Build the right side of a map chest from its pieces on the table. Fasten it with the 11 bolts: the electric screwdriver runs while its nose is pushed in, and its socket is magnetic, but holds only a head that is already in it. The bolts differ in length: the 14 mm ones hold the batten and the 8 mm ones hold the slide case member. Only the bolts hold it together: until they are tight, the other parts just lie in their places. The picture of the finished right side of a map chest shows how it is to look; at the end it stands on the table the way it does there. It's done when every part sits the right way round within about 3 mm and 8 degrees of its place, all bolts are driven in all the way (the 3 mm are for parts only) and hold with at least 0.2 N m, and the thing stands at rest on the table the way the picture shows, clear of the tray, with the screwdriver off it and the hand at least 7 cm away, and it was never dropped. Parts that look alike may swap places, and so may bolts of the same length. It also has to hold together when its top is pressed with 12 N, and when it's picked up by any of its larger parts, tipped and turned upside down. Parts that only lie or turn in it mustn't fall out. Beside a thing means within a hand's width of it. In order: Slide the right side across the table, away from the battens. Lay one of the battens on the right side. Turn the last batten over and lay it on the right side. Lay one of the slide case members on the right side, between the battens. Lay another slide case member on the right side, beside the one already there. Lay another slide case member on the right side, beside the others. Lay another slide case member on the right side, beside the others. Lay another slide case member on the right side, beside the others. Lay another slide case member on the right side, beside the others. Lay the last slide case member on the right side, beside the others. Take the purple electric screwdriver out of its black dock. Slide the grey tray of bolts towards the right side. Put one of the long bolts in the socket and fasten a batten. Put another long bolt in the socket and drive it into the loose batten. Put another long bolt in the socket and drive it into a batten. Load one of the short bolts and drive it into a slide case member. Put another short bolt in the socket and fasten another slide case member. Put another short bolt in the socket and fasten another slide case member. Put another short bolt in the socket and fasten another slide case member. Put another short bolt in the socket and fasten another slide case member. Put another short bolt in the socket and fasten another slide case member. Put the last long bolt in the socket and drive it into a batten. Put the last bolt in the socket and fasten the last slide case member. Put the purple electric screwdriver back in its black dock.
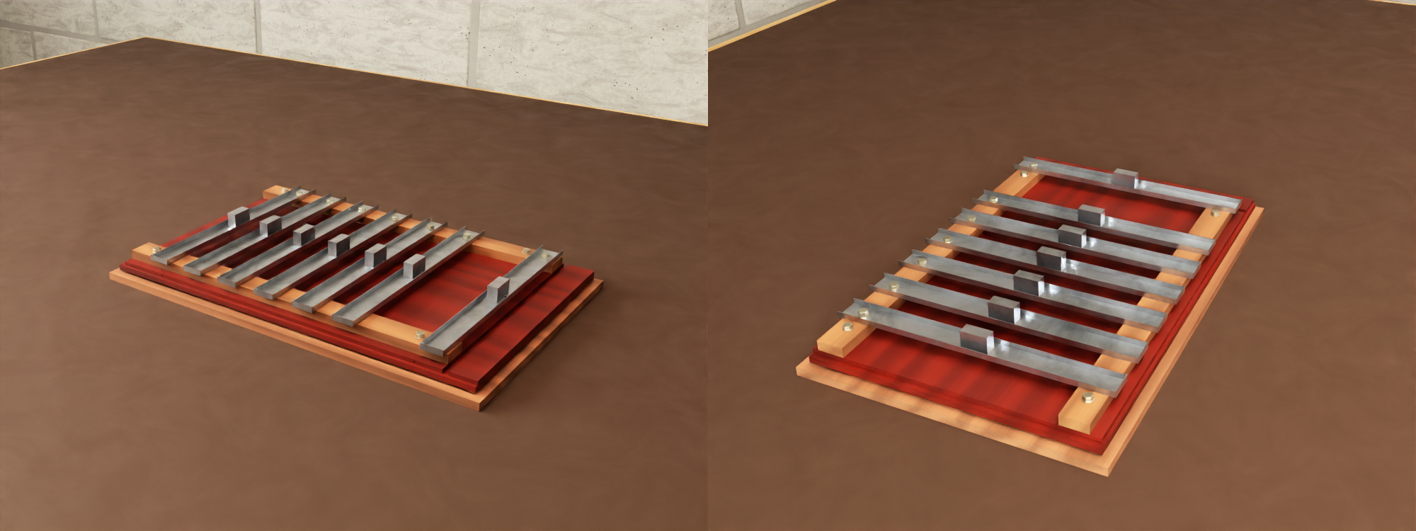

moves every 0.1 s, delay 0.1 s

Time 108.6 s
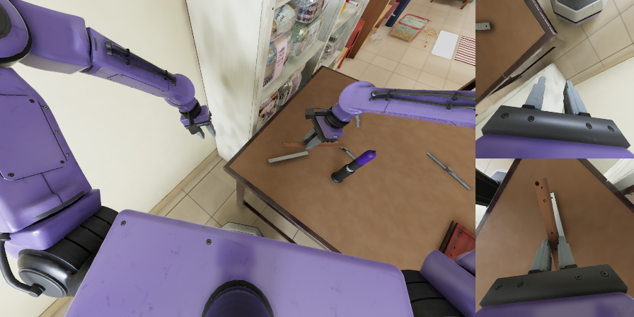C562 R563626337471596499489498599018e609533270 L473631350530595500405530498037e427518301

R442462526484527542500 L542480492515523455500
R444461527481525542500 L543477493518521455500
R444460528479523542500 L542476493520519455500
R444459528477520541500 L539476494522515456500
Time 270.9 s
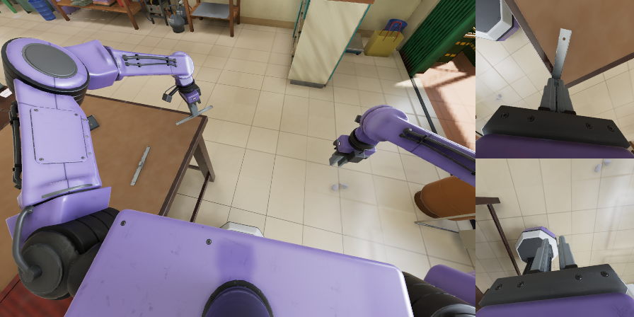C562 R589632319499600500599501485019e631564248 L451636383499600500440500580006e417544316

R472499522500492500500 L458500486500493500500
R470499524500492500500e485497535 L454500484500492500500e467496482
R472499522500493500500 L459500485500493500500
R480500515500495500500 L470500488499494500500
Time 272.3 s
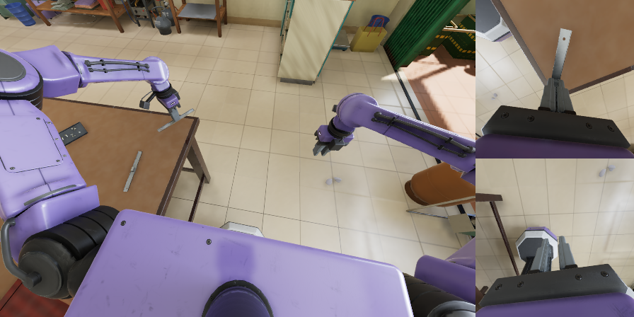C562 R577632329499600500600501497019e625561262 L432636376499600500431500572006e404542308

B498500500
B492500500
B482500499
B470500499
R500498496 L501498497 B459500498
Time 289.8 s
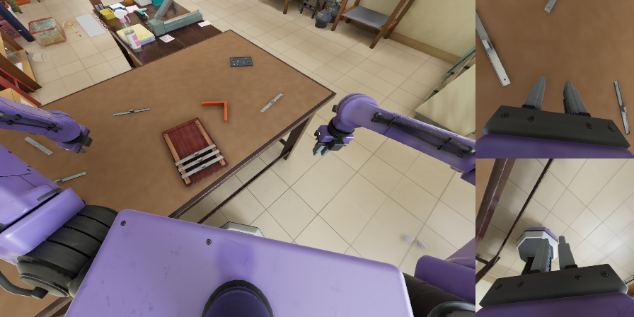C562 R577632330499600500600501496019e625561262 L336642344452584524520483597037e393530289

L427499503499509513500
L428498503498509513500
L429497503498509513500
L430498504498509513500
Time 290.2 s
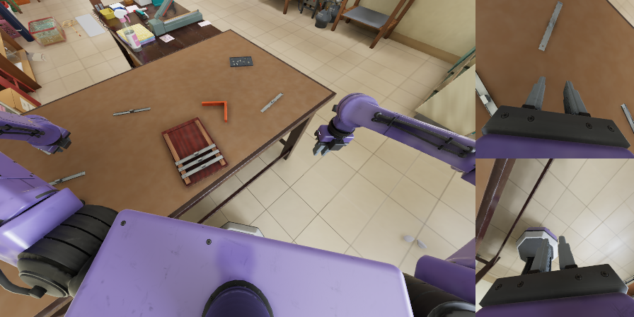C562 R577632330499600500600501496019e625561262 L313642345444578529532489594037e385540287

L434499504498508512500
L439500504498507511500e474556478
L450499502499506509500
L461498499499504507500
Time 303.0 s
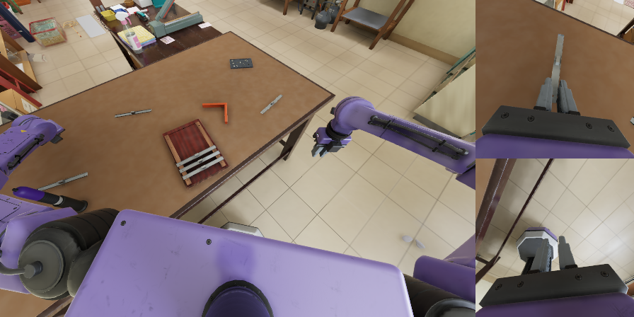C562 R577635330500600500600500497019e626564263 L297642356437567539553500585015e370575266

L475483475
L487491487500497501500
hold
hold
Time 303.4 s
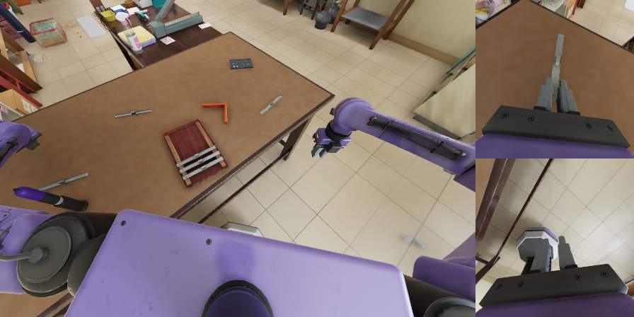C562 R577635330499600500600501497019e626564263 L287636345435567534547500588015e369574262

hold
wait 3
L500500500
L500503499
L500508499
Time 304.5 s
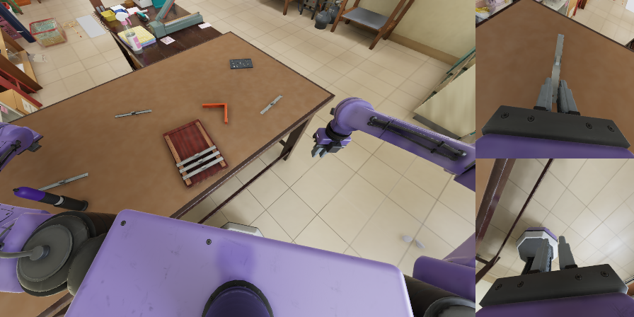C562 R577635330499600500600501496019e626564263 L286639345434567534546500589015e369574263

L500527501
L500524500
L500521499
L500519499
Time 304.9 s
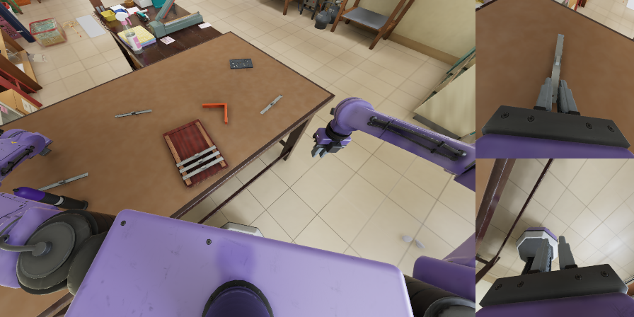C562 R577635330499600500600501496019e626564262 L286648345434567534546500589015e370575269

L501518499
L503516498
L508514495
L514510493
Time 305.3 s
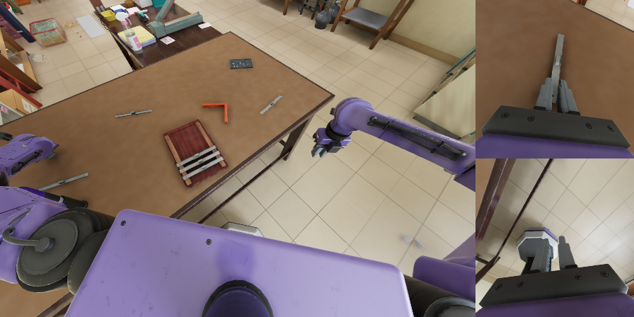C562 R577635330499600500600501496019e626564263 L286655345434567534546500589015e371576273

L522507488
L529503485
L533501483
L535501482499501499500
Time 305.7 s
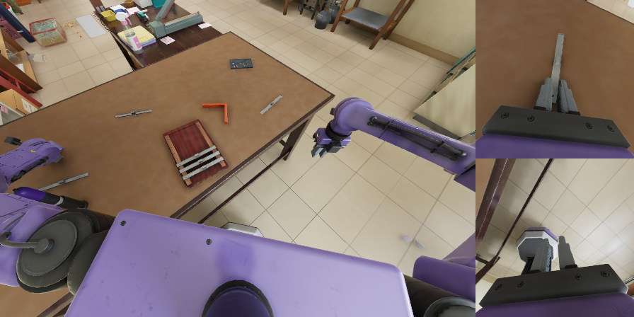C562 R577635330499600500600501496019e625564263 L292657342434566534546500589015e370575267

L535501483
L536501482
L535501482
L533502482
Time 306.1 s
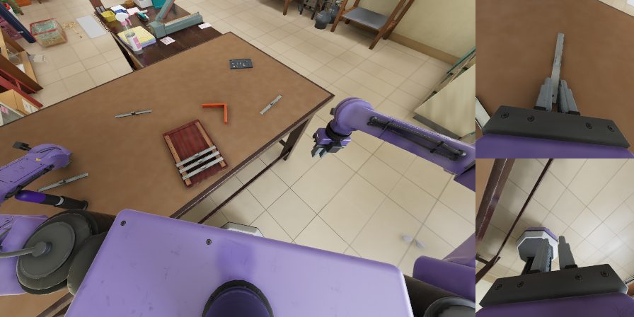C562 R577636330499600500600501496019e625564263 L303657337434567534547501588015e367575254

L530503483
L526503485
L520503488
L513503491500500500523
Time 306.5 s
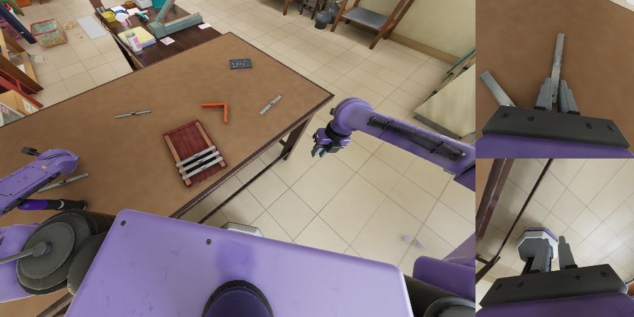C562 R577636330499600500600501496019e625564263 L314657331434567535547500588015e367575245

L507502494
hold
hold
hold
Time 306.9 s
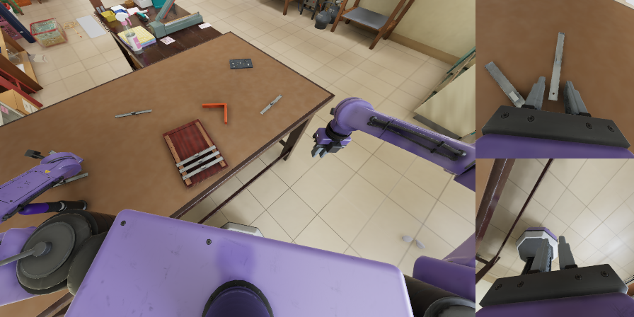C562 R577635330499600500600501497019e625564263 L318657329434567535547500588038e368575241

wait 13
L499499499
L499495499
L499487500500499499500
L499479501501498499500
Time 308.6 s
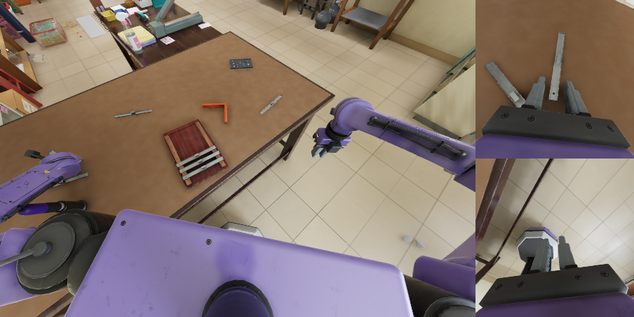C562 R577635330499600500600501496019e625564263 L318656328434567535547500588038e369575240

L498474503504494496500
L497473503508490494484
L495478503513483489500
L494484503517478486500
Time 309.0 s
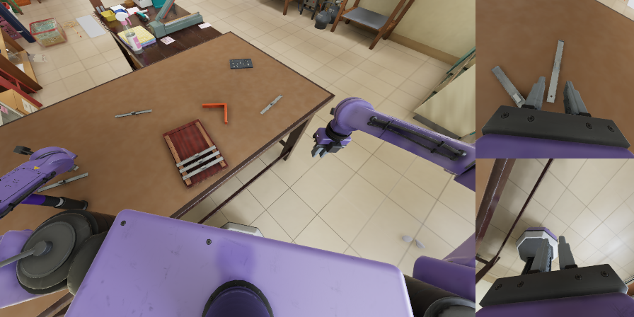C562 R577635330499600500600501496019e625564263 L317649329435568534542496591033e369575238

L493491502520473484500
L494496502521470483500
L495499502522467482500
L496500502522466482500
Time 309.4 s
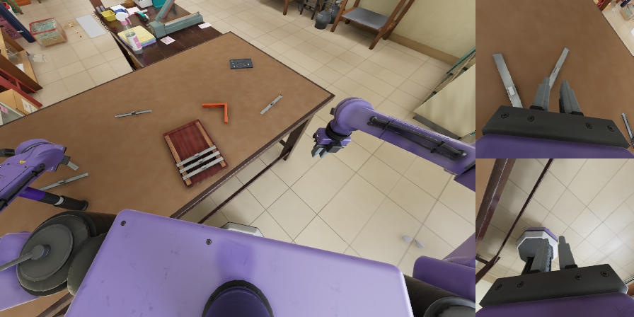C562 R577635330499600500600501497019e625564263 L315645330438572530514472595022e370577238

L496500502522465482500
L496499502522465483500
L497499502521464484500
L497499502520464485500
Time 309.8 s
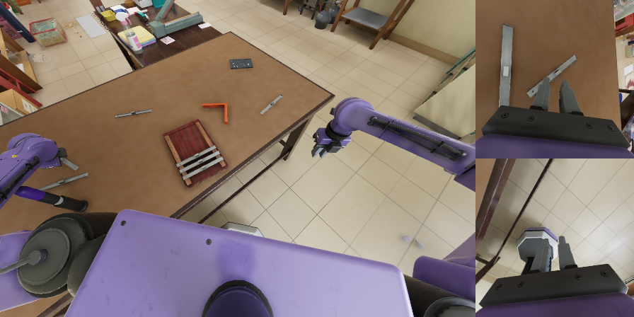C562 R577635330499600500600501496019e626564263 L314645331442577526471451582022e369579240

L497500502520463485500
L496500502519463485500
L496500501519462486500
L496499501518462486500
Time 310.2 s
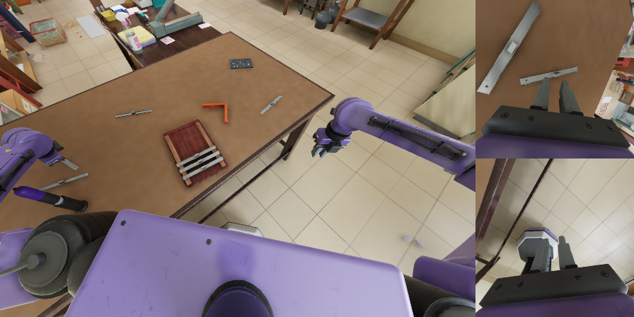C562 R577635330499600500600501496019e625564263 L313645331446582521434444549022e369580244

L496499501518462487500e500503512
L496499501517461488500
L497500502517461489500
L497501502516460489500
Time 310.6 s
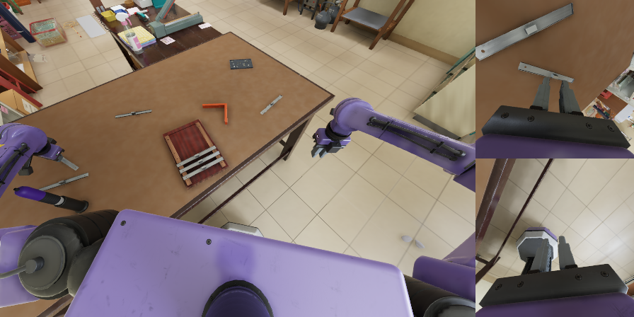C562 R577636330499600500600501496019e625564263 L312646332451586515414450505022e369581248

L497501502515460489500
L496500503515459490500
L496499502514459491500
L495499502514459492500
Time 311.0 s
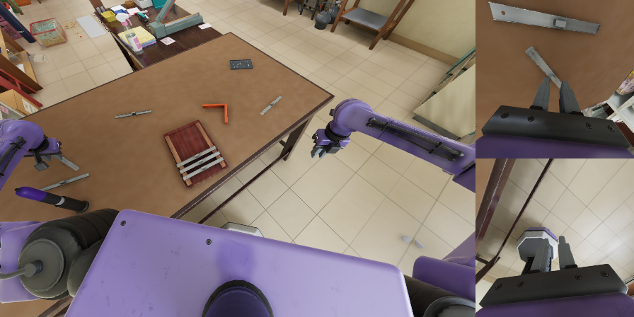C562 R577636330499600500600501496019e625565263 L310646333456589509417463458022e369580253

L496499502512462493500
L497499502510467494500
L498500501508474495500
L499500500505482497500
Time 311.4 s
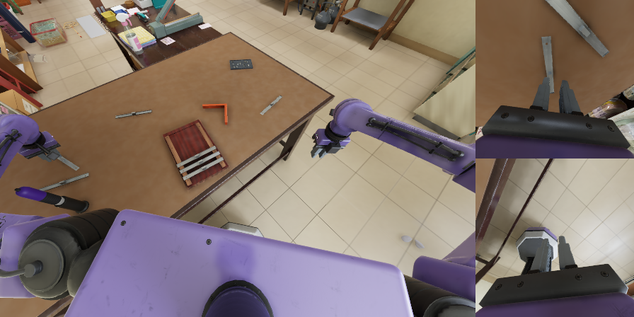C562 R577636330499600500600501496019e625565263 L309646333460592504441478422022e369578259

L499500500503490498500
hold
hold
hold
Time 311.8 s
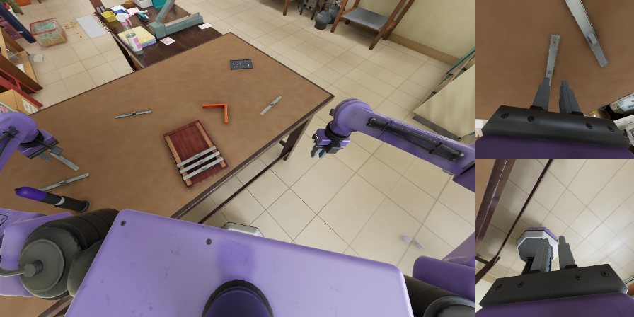C562 R577636330499600500600501496019e625565263 L308646334462593502454483413022e369577261

hold
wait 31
L500500500500499500492
L499503501
L496507502500500500500
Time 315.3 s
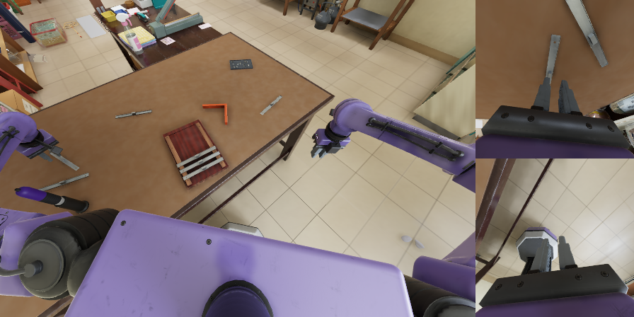C562 R577636330499600500600501496019e625565263 L308646334463593502454483413014e369577261

L492515505
L488521508
L486524509
L486523509
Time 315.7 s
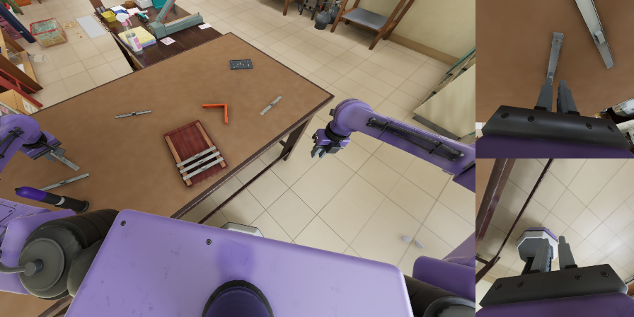C562 R577636330499600500600501496019e625565263 L306651335463593502454483413014e370575266

L488518507
L491514505
L494510503
L497507502
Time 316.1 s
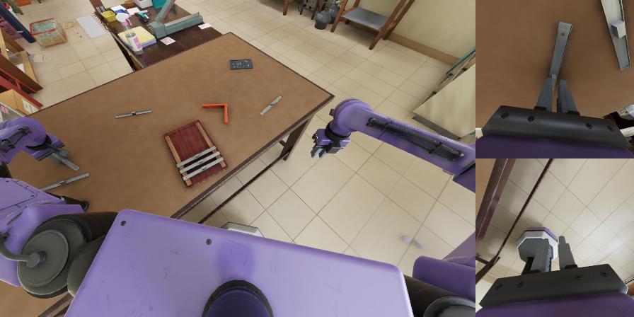C562 R577636330499600500600501496019e625565263 L302657337463593502454483413014e373573277

hold
hold
hold
L501499499501500501486
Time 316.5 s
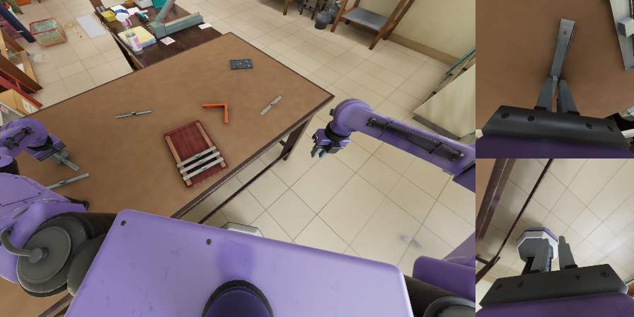C562 R577636329500600500600500496019e626565263 L302659338463593502454483413014e374574280

hold
L500500500500500500500
L499501500
hold
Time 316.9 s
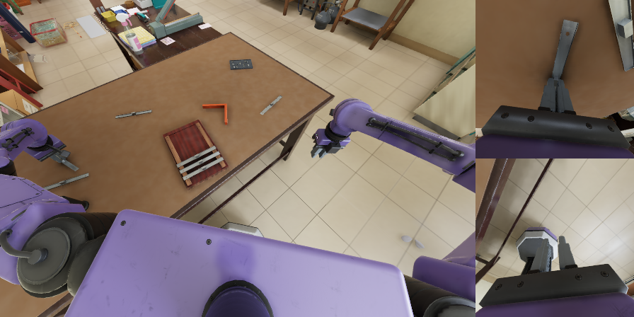C562 R577636330499600500600501496019e625565263 L302658338462593502454484413006e373574279

hold
hold
hold
hold
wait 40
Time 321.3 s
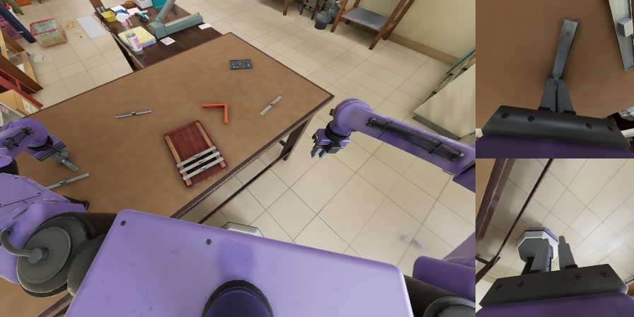C562 R577636330499600500600501496019e625565263 L301658338462593502454483413006e374574280

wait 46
L500500500
L500497500
L501493500
L503485501
L509478501500502500500
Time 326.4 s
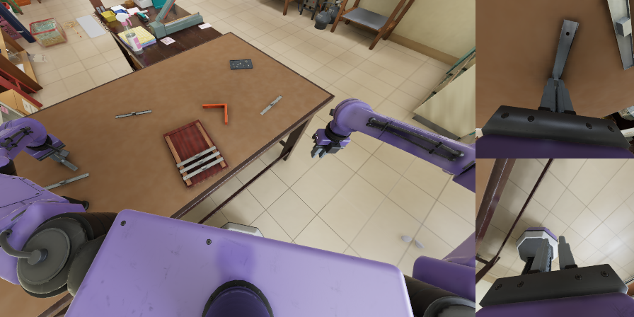C562 R577636329499600500600501496019e626565263 L302657337462593502454483413006e374574279

L520473502500505499500
L531473503500509498500
L545476506500515498500
L555482507500520497500
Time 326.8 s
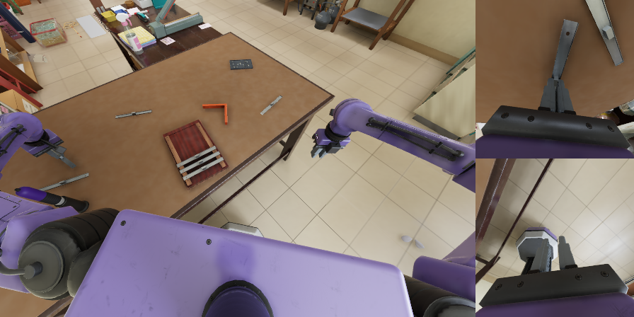C562 R577636330499600500600501496019e625565263 L308650338464593504448484416006e370574269

L563488507500525497500
L566493506500527496500
L568496506500529495500
L569497505500530495500
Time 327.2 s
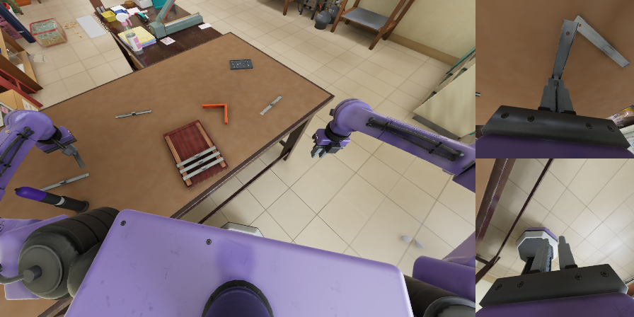C562 R577636330499600500600501496019e625565263 L328646341469594514428486432006e369581255

L571499505500530495500
L572501505500530495500
L573502505500530495500
L573502506500531495500
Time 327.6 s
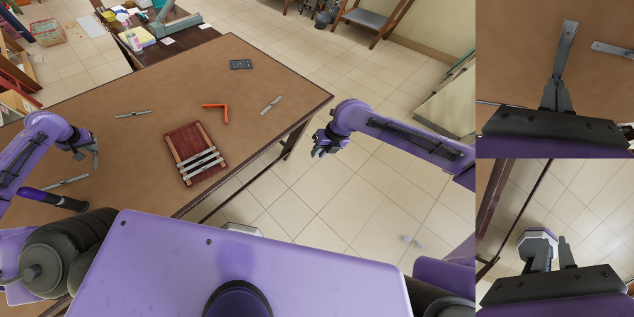C562 R577636330499600500600501496019e625565263 L350645343480595522409490460006e369584248

L572502506500531496500
L572502506500531496500e500502502
L572502505500531496500
L572502504501530496500
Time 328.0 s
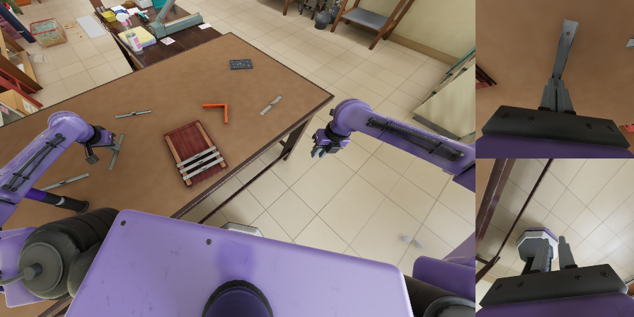C562 R577636330500600500600501497019e625564263 L373646345492596527400494492006e369584247

L571501503501530496500
L571500503501530496500
L571498503501531497500
L571497503501531497500
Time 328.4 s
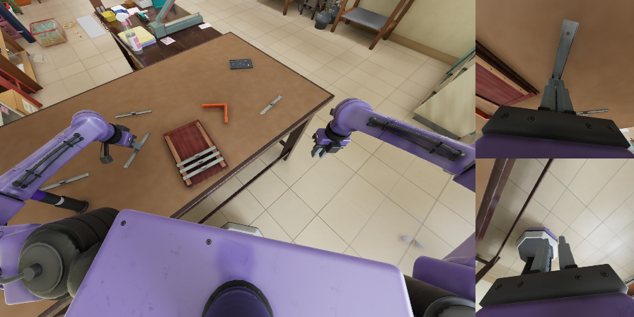C562 R577636330500600500600501497019e625564263 L396645346505596529403498525006e369583250

L571497503501530497500
L572497502501530497500
L571499502501530498500
L570501503501530498500
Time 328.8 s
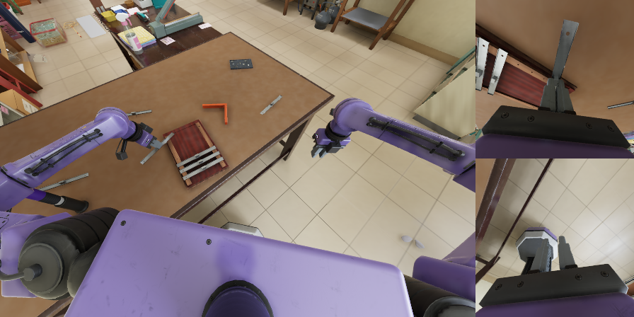C562 R577636330500600500600500496019e625564263 L419644347517595526417500556006e369579259

L568503504501529498500
L565506505501526498500
L557507505501521498500e519472550
L546508504501516498500
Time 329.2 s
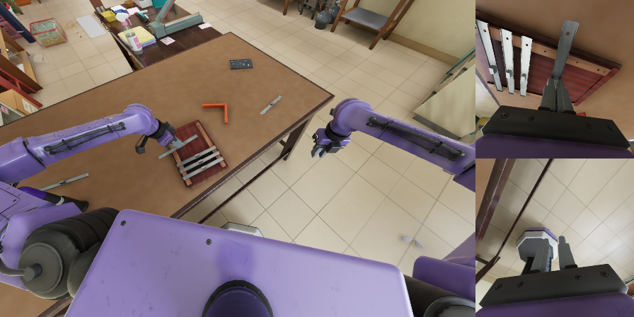C562 R577636330500600500600500496019e625564263 L440646348526595520438500579006e372571275

L532507503501510499500
L520506501
L510505500
hold
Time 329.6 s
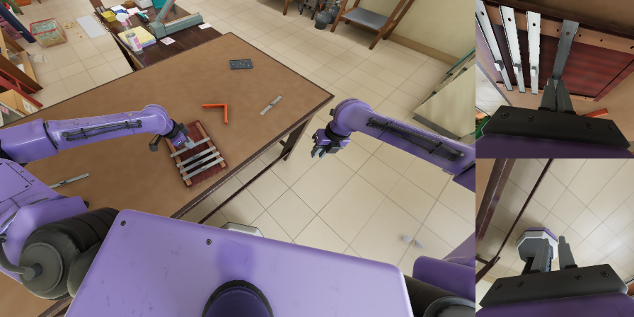C562 R577636330499600500600501496019e625565263 L451648349529594518448500585006e377565287

hold
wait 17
L502500498
L503502497
L504503495
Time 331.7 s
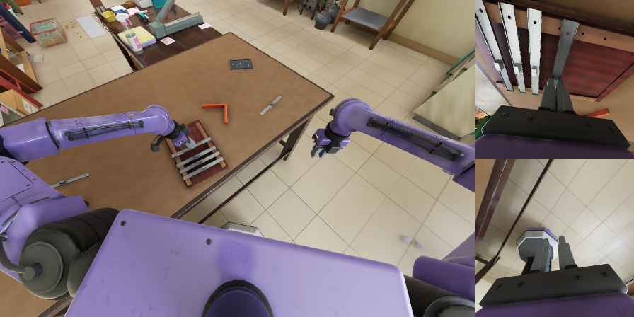C562 R577636330499600500600501496019e625565263 L451649349529594518448500585006e378565288

L504505494
L503506495
L502508496
L501509498
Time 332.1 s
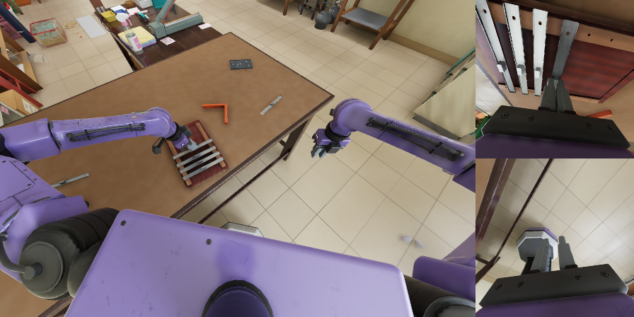C562 R577636330499600500600501496019e625565263 L453650347529594518448500585006e378565288

L501508499
L500506500
hold
L500502500
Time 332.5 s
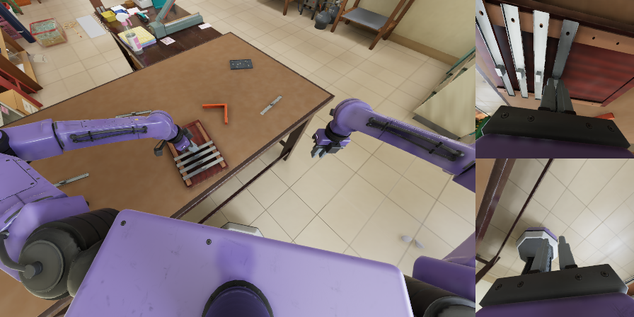C562 R577636330499600500600501496019e625565263 L453653347529594518448500585006e379565289

L500501500
hold
hold
hold
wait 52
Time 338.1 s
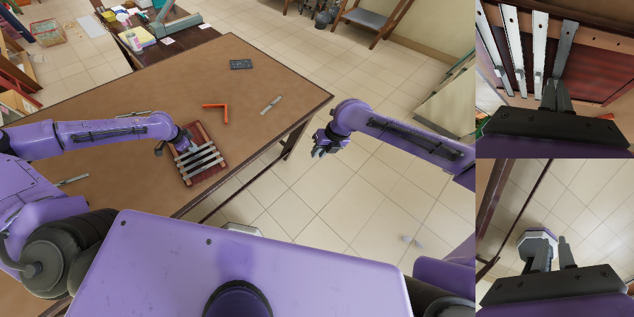C562 R577636330499600500600501496019e625565263 L453653347529594518448500585006e379565289

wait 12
L500500500500500500514
L500500500500500500512
hold
L500500500
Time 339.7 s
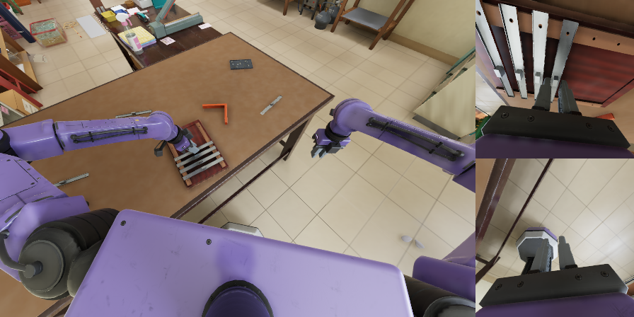C562 R577636330499600500600501496019e625565263 L453653347529594518448500585018e379565289

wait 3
L500497500
L499494500
L494488501
L487483501500500501500
L475479500499500503500
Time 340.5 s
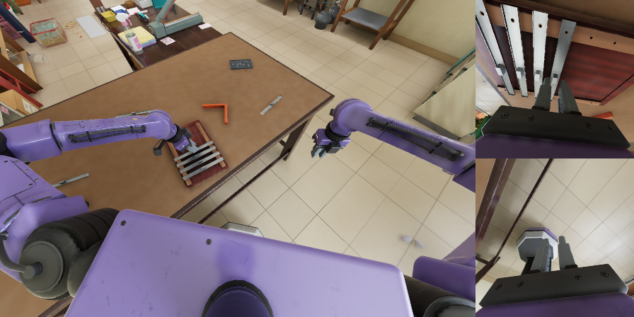C562 R577636330499600500600501496019e625565263 L452651347529594518448499585018e378565288

L464477499499499505503
L451477498499499506500
L443477497499498507500
L438476498499498507500
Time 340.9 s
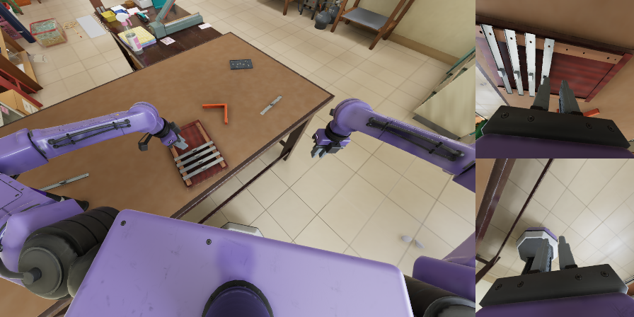C562 R577636330499600500600501496019e625565263 L440643347524595518447498585021e373568279

L436476499499498508500
L435477501499499508500
L433479501499499509500
L432481500499498509500
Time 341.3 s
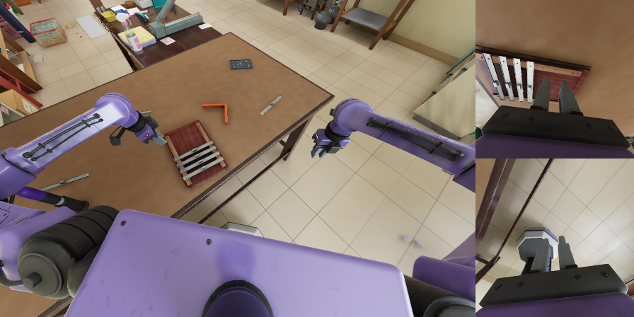C562 R577636330499600500600501496019e625565263 L420636347517597518446494584021e370576266

L431481498499498509500
L432481498499498509500
L433480499500498509500
L434479500500498509500
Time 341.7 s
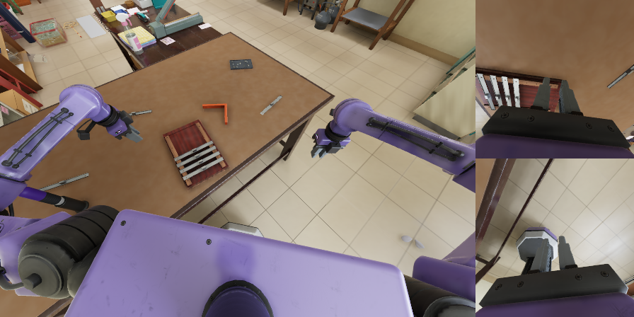C562 R577636330499600500600501496019e626565263 L398630347507598517446490583021e369582258

L435478501500498508500
L435478501499498508500
L435478501499498508500
L435478500499498509500
